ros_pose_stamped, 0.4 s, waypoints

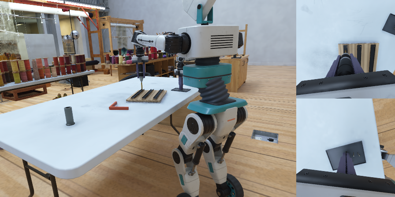R 518 -161 15, 0 0 -100, -100 -7 0, 2. L 622 168 146, 0 0 -100, -58 -82 0, 37. Base. Camera -877 878 409, 86 -44 -26, -47 -88 -5
right_pose: {position: {x: 0.5178, y: -0.1610, z: 0.0150}, orientation: {x: -0.730, y: 0.683, z: 0.000, w: 0.000}}
right_gripper: {position: 0.0020}
left_pose: {position: {x: 0.6217, y: 0.1684, z: 0.1462}, orientation: {x: -0.953, y: 0.302, z: -0.003, w: 0.000}}
left_gripper: {position: 0.0372}
base: {forward: 0.0000, left: 0.0000, turn_left: 0.000}

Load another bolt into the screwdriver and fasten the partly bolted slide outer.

right_pose: {position: {x: 0.5169, y: -0.1617, z: 0.0130}, orientation: {x: -0.727, y: 0.686, z: -0.004, w: -0.002}}
right_gripper: {position: 0.0000}
left_pose: {position: {x: 0.6200, y: 0.1693, z: 0.1422}, orientation: {x: -0.954, y: 0.299, z: 0.000, w: 0.000}}
left_gripper: {position: 0.0102}
base: {forward: -0.0002, left: 0.0000, turn_left: 0.000}
